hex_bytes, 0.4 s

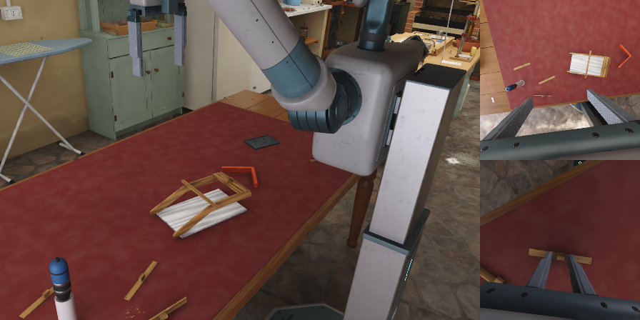R 431 813 1662, 0 100 0, -93 0 -37, 38. L -174 271 989, 0 100 0, 56 0 83, 128. Camera 1594, 3 46 89, 100 -6 0

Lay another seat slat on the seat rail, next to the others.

80A80F82B800800800B3F800800800800800800000
